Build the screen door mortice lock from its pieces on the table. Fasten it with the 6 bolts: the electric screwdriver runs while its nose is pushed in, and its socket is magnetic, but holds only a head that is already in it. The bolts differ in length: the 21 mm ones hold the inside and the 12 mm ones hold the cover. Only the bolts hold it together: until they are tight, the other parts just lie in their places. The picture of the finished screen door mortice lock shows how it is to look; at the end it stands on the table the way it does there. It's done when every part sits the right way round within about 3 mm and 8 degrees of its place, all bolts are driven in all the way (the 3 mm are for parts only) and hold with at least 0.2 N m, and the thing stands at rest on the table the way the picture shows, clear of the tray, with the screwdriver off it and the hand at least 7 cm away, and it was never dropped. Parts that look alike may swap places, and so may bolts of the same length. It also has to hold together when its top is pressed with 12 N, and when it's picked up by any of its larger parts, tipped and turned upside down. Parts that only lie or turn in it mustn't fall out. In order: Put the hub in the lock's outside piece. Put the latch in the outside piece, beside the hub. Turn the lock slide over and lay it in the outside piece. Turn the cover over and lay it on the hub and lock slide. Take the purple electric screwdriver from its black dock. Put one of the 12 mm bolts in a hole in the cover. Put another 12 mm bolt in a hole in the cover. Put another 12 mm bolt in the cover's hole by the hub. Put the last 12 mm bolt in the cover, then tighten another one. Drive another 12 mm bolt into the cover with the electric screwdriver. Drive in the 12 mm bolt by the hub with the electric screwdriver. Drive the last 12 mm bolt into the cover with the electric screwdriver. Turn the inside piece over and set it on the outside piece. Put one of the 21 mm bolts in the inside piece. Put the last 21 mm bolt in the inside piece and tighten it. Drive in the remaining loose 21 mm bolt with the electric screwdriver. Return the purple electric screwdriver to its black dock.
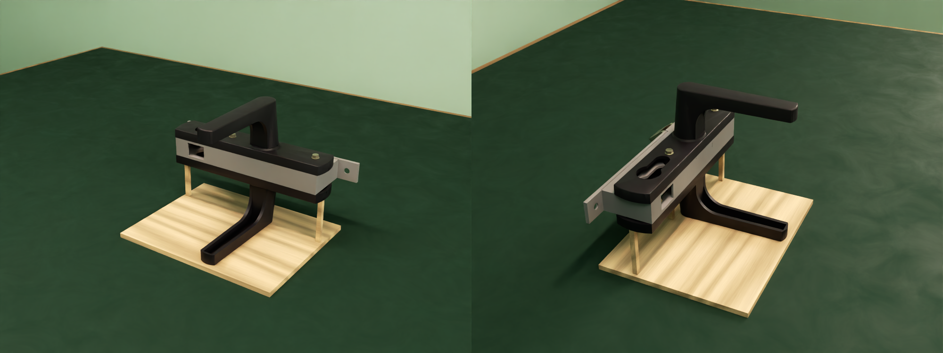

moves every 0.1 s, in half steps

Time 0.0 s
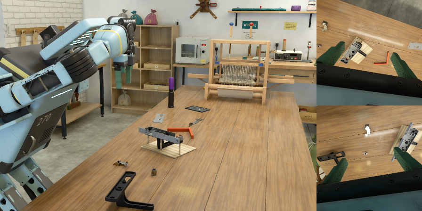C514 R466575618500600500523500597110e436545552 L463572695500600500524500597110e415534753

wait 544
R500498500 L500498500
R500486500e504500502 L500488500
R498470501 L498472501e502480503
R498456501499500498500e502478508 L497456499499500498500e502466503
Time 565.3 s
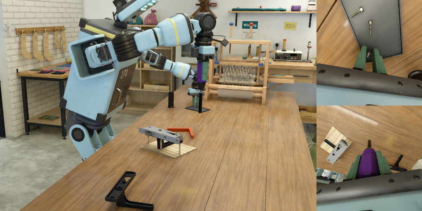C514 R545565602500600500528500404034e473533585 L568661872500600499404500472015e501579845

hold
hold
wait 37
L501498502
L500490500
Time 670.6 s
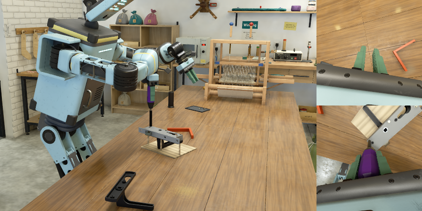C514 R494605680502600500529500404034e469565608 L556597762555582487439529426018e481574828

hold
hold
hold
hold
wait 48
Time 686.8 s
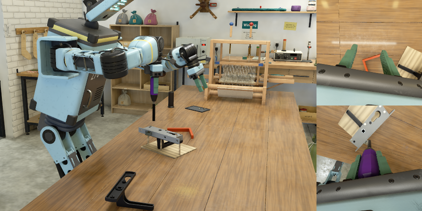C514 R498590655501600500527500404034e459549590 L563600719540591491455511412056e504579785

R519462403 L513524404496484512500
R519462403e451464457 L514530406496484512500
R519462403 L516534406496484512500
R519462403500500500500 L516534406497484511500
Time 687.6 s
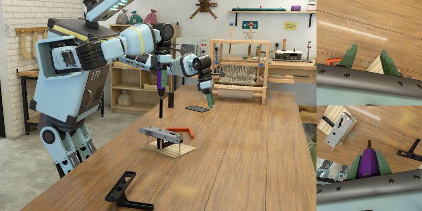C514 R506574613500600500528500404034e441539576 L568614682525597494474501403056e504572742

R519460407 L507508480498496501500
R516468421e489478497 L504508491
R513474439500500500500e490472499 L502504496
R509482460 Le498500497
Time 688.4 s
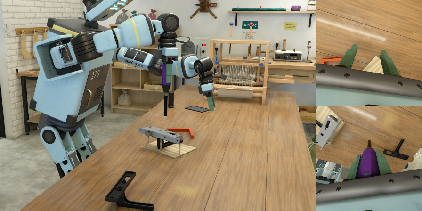C514 R510566592500600500528500404034e438533576 L569615679525597494477500403056e502570737

hold
hold
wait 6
B500499500
B499497500
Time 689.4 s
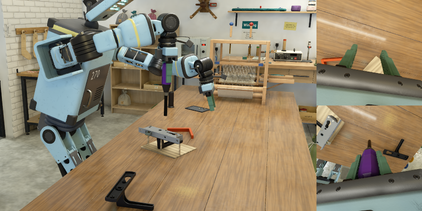C514 R510566592500600500528500404034e438533575 L569615679525597494477500403056e502570737

B499495500
B498492500
B497490500
B497488500
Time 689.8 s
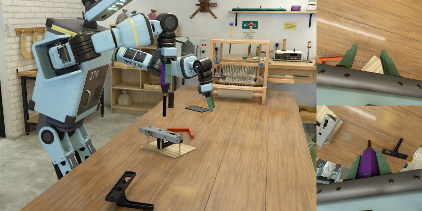C514 R509566589500600500528500404034e436533573 L568615676525597494477500403056e501570734

B497486500
B496484500
B495483500
B495481500
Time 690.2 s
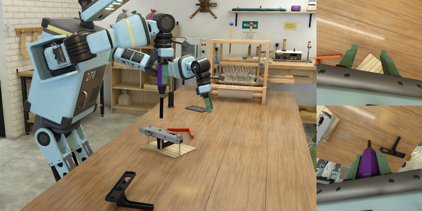C514 R506566583500600500528500404034e433533567 L564615670525597494477500403056e497570729

B495478500
B494476500
B494474500
B493473500
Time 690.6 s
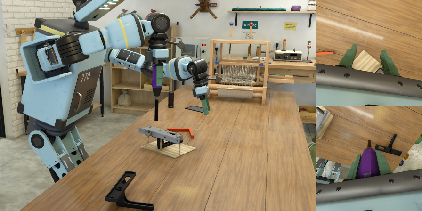C514 R501566574500600500528500404034e428533557 L560615661525597494476500403056e493570719

B493472500
B492470500
B492468500
B492467500
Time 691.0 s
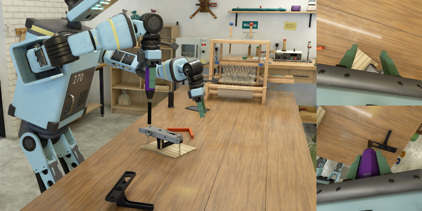C514 R494566563500600500528500404034e422533546 L553615649525597494477500403056e486570708

B492466500
B491465500
B491464500
B491463500
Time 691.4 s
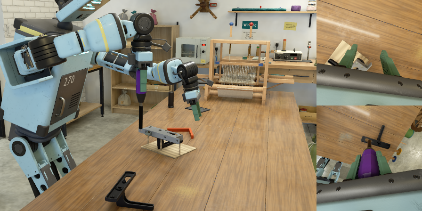C514 R487566549500600500528500404034e415533532 L546615636525597494477500403056e479570694

B490461500
B490460500
B490460500
B490460500
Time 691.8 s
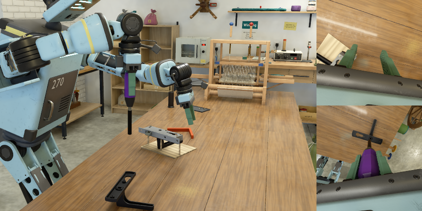C514 R479566533500600500528500404034e407533517 L538615620525597494476500403056e471570678

L501500502 B490460501
B490460501
B490459500
B490459500
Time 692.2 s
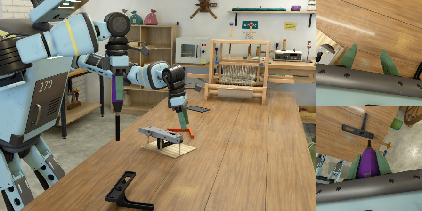C514 R471566518500600500528500404034e398533501 L529615604525597494477500403056e462570663

B490459500
B490459500
B490460500
B490460500
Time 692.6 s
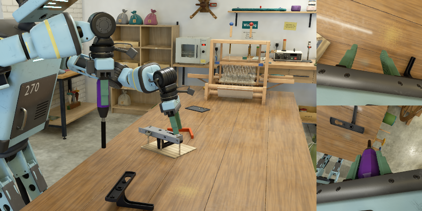C514 R462566501500600500528500404034e390533485 L521615588525597494477500403056e454570647

B490460500
B490461500
B490462500
B490463500
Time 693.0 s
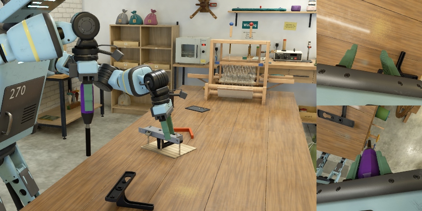C514 R454566486500600500528500404034e382533469 L513615573525597494477500403056e446570631

B491464500
B492465500
B492466500
B492467500
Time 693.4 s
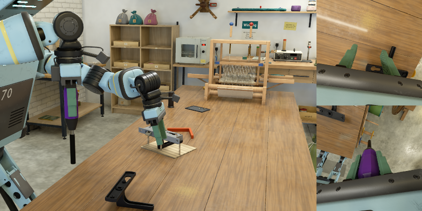C514 R447566472500600500528500404034e374533455 L505615559525597494477500403056e438570617

B492468500
B492470500
B492472500
B493473500
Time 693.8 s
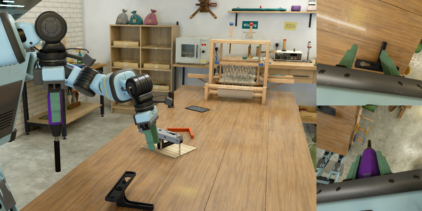C514 R440566460500600500528500404034e368533443 L499615547525597494477500403056e432570605

B494475500
B495477500
B495479500
B495481500
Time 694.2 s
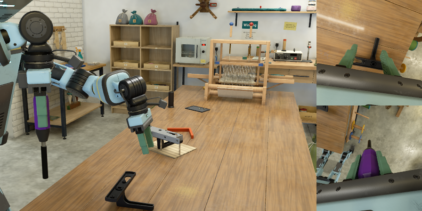C514 R435566451500600500528500404034e363533434 L494615538525597494477500403056e427570596

B495482500
B496484500
B497486500
B497489500
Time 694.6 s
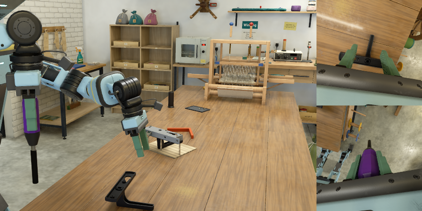C514 R432566444500600500528500404034e360533428 L491615531525597494477500403056e424570590

B498491500
B498493500
B499495500
hold
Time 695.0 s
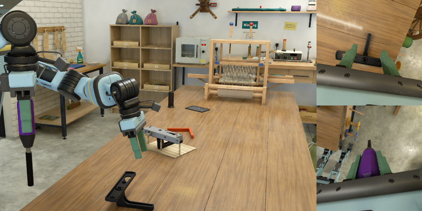C514 R430566442500600500528500404034e358533425 L489615529525597494477500403056e422570587

hold
hold
hold
hold
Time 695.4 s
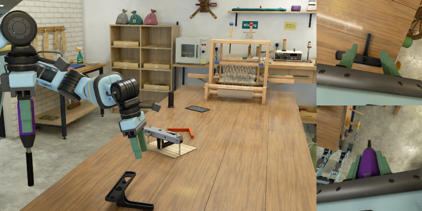C514 R430566442500600500528500404034e358533425 L489615529525597494477500403056e422570587

hold
hold
hold
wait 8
R500504500 L500506500
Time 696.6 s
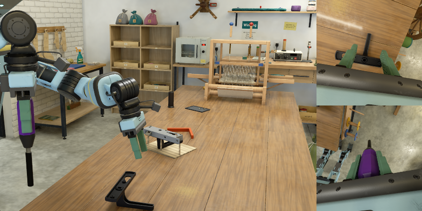C514 R430566442500600500528500404034e358533425 L489615529525597494477500403056e422570587

R502518499501500502500e510532497 L498522501501500502500e510516508
R502536499e516562492 L498542501e522538517
R502552499499500503500e519580489 L499556503501500502500e528560523
R501548502e516582488 L500550500e530564524
